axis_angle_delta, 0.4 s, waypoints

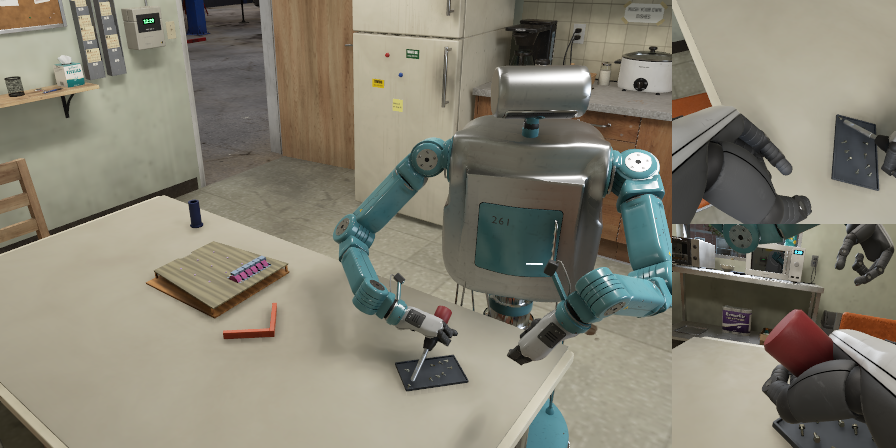R 359 -125 41, -40 50 -77, 52 81 26, 0, tips 35 66 101, 20 39 66, 6 39 66. L 510 35 178, -66 -34 -68, -74 44 50, 14, tips 15 -26 124, 15 -68 125, 7 -44 74. Base. Camera 1510 26 899, -85 -32 -43, -34 94 -3

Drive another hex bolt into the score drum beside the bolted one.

right position: -0.4 -0.4 -2.5; rotation: -0.38 -0.91 0.18 9.6; thumb: -0.1 0.2 -0.1; index: 0.1 0.9 -0.9; middle: -0.1 0.8 -0.8
left position: 0.0 0.0 0.0; gripper: 1.4; thumb: 0.0 0.0 0.0; index: 0.0 0.0 0.0; middle: 0.0 0.0 0.0
base: 0.0 0.0 0.0
